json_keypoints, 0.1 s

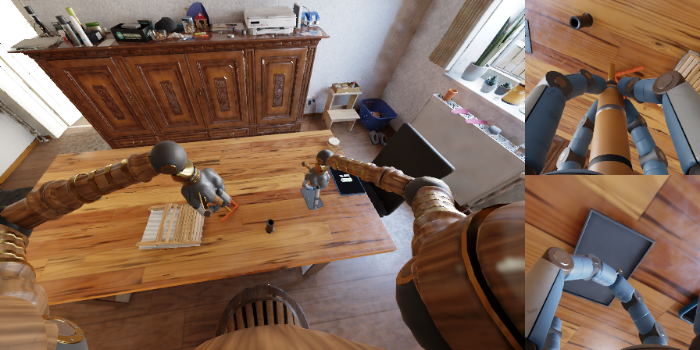R 679 -403 50, 0 0 -100, -23 -97 0, 0, tips 0 -8 163, 128 0 171, 0 7 163, -126 0 172. L 477 101 388, 9 -25 -96, -88 43 -19, 23, tips 0 21 178, 23 0 179, 0 -22 178, -20 1 178. Base. Camera 113 -12 992, 61 -9 -79, -14 -99 0
{"right": {"points": [679.2, -402.3, 170.1, 681.2, -392.9, 50.1, 676.6, -412.4, 50.2], "thumb": [0.0, -7.6, 162.6], "index": [127.8, 0.0, 170.9], "middle": [-0.1, 7.0, 162.6], "ring": [-126.3, -0.2, 171.6]}, "left": {"points": [466.3, 130.5, 503.6, 457.4, 110.1, 383.7, 495.7, 91.2, 391.9], "thumb": [0.0, 21.4, 178.4], "index": [23.4, 0.0, 178.8], "middle": [0.0, -21.6, 178.3], "ring": [-19.9, 0.7, 178.1]}, "base": [0.0, 0.0, 0.000]}

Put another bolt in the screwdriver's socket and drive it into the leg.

{"right": {"points": [672.8, -392.4, 203.0, 674.2, -380.8, 83.2, 671.0, -400.5, 82.9], "thumb": [0.0, -4.6, 160.2], "index": [125.7, 0.0, 172.6], "middle": [0.0, 4.0, 160.6], "ring": [-125.3, -0.2, 172.6]}, "left": {"points": [465.9, 130.6, 504.6, 463.7, 107.0, 386.1, 488.7, 94.6, 391.5], "thumb": [2.0, -0.6, 165.5], "index": [-8.4, 1.4, 158.8], "middle": [1.2, 8.2, 159.3], "ring": [7.1, 0.7, 160.1]}}
